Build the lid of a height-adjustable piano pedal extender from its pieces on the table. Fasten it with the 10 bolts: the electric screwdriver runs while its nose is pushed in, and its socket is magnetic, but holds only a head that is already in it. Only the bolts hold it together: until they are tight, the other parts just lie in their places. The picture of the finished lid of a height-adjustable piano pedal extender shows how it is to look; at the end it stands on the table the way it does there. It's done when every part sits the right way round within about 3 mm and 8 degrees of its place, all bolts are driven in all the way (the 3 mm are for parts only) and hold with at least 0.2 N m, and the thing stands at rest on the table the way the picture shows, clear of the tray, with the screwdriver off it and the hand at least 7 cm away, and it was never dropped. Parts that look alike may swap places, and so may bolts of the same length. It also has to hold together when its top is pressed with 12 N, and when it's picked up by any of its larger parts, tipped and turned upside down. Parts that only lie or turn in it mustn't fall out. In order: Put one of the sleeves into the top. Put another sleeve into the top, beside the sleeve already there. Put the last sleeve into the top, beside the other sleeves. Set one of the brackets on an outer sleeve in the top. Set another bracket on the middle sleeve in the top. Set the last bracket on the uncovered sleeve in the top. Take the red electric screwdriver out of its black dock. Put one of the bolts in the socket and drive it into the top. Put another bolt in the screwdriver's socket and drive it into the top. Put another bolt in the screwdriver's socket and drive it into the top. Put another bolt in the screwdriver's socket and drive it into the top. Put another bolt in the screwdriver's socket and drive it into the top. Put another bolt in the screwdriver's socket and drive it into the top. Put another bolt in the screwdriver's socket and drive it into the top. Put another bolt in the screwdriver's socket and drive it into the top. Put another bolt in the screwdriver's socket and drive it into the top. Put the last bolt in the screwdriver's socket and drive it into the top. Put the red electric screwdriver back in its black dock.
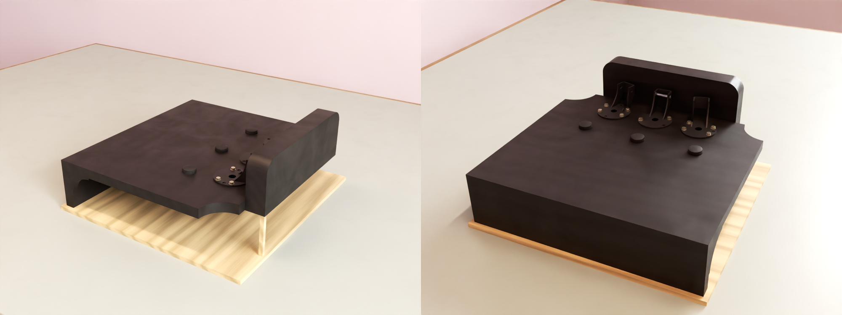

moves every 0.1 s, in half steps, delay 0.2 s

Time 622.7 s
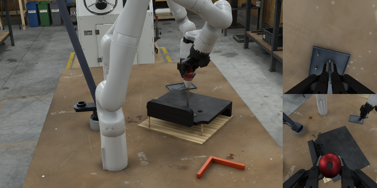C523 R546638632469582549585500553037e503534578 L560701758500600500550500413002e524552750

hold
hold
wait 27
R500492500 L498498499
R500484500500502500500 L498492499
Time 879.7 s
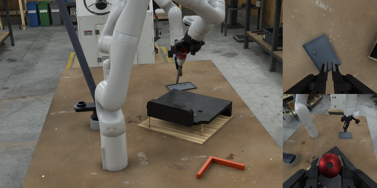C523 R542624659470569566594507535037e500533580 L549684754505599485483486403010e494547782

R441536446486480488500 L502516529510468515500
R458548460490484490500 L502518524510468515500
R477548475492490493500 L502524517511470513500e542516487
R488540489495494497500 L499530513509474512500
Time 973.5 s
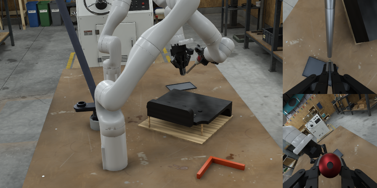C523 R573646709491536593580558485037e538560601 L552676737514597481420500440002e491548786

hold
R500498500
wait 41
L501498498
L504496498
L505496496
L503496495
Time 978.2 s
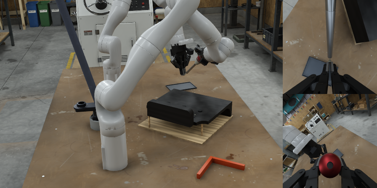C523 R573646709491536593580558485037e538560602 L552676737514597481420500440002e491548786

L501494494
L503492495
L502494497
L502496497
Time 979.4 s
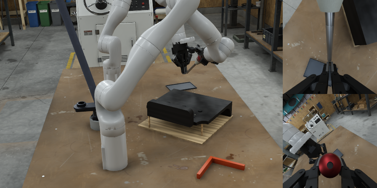C523 R574646709491536593580558485037e538560601 L553674735514597481420500440002e491547784

L502500497503494495500
hold
L504498500498504503500
L503496502493510508500
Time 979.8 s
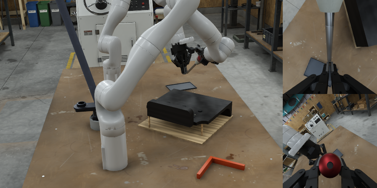C523 R574646709491536593580558485037e538560601 L554674735518597484422504437002e490544780

L505496503492512509500
L501496503493510508500
L500498500496504502500
L499498497499496497500
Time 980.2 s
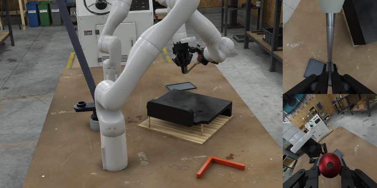C523 R574645709492536593580558485037e538560601 L554673735511597480418497442002e492548786

L498500496503494495500
L499498497503494495500
hold
hold
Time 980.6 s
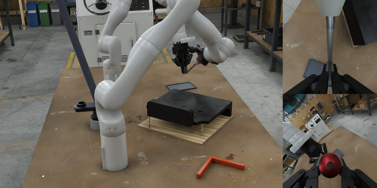C523 R573646709491536593580559485037e538560601 L554674735513597480419499441002e492548786

hold
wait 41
L500502500500500500504
hold
hold
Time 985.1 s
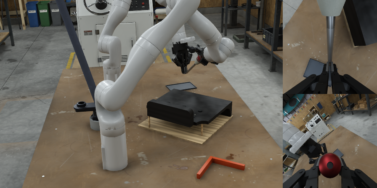C523 R573646709491536593580559485037e538560601 L554673735514597481420499440002e491547784

hold
hold
R502494497 L498502503
R505488491500498500500 L493504508502500501500
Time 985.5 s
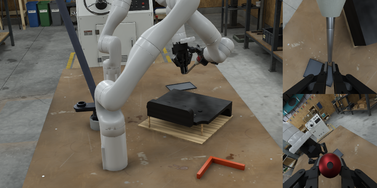C523 R573646709491536593580558485037e538560602 L554674735514597481420499440010e491547784

R504476477497494494500 L486502520503496502500e489498503
R501464462494492487500 L482494536506490506500
R489454447491486483500 L477474552510486510500
R472454436487482479500 L475452560514482512500
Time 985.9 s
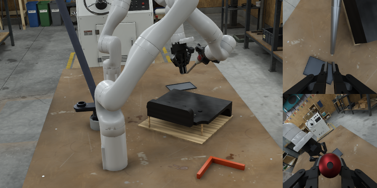C523 R574643706490538592582555486037e537558600 L552674738513598483421499438010e490547785

R457458430484478475500 L477438561515480513500
R444462429484476475500 L476434553514480515500
R436468427484476475500 L481446542511484513500
R432466425486474476500 L486466533508486509540
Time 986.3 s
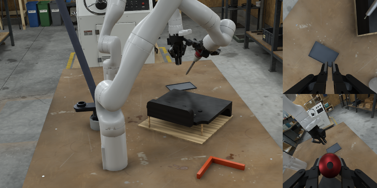C523 R567634692485549586591540493037e526548594 L547664750506600493430500428010e481542780

R429470423486472476500 L492486523508492507500
R426478423485472478500 L494498510504496505500
R421484429486470480500 L496502502
R419486436487470479500
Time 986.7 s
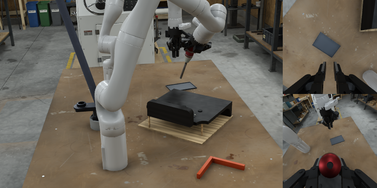C523 R552627676480561577597523508037e511538586 L544657756501600499437500423031e478538774

R418492435486468480500
R414498433488468481500 L500500500
R418508435488466481500
R420516438488466484500
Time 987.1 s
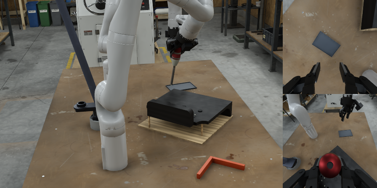C523 R535625661475572565596509527037e495532579 L544658756500600500437500422050e478538774

R433528448489470487500
R447540460492476491500
R467546477492484493500
R484542488496490495500
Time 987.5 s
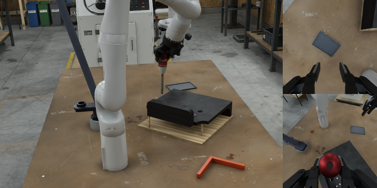C523 R520630649470579553588501547037e483529574 L544658756500600500437500422050e478538774

R495532497
R497522501
R502512501
hold
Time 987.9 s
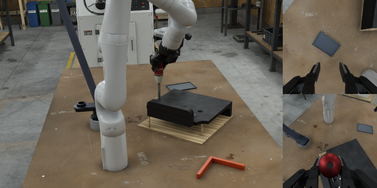C523 R516638647469581549585500553037e484529574 L544658756500600500437500422050e478538774

R501500498
hold
hold
hold
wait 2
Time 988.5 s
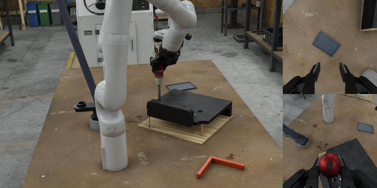C523 R517639647469581549585500553037e485530575 L544658756500600500437500422050e478538774

hold
hold
hold
hold
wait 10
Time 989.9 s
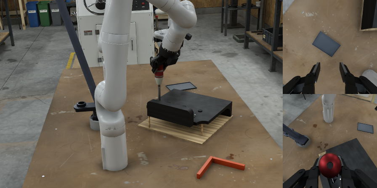C523 R517639647469581549585500553037e485530575 L544658756500600500437500422050e478538774

hold
hold
hold
hold
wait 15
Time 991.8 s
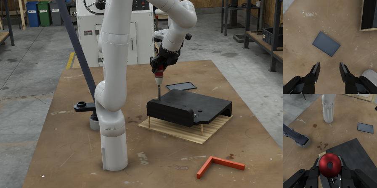C523 R517639647469581549585500553037e485530575 L544658756500600500437500422050e478538774

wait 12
R500500500
R500504500
R498506499
R501504498
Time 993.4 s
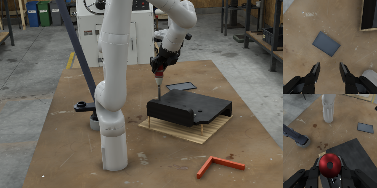C523 R517640647469581549585500553037e485530575 L544658756500600500437500422050e478538774

R501502498
R501504498
R501504498
R503504499
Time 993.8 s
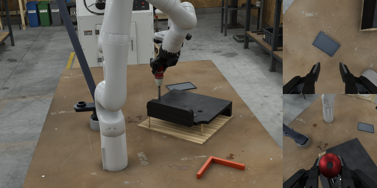C523 R517641647469581549585500553037e486530575 L544658756500600500437500422050e478538774

R502502501
R500504500
hold
hold
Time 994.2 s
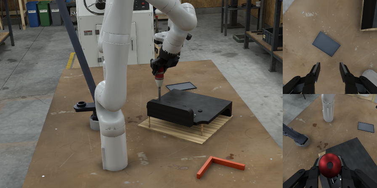C523 R517642647469581549585500553037e487530575 L544658756500600500437500422050e478538774

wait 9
R498502499
R497498501
R497496501
R497496501
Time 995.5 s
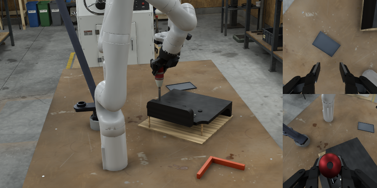C523 R517642647469581549585500553037e487530575 L544658756500600500437500422050e478538774

hold
R500496500
hold
R500500500
R498502499
R498502499
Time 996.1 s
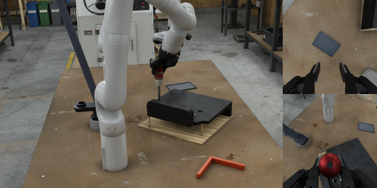C523 R516641647469581549585500553037e486530575 L544658756500600500437500422050e478538774

R500502500
R502502501
hold
hold
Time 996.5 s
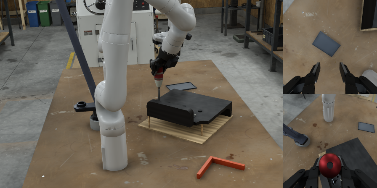C523 R516642647469581549585500553037e486530575 L544658756500600500437500422050e478538774

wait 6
R500500500
hold
R501502498
R501502498
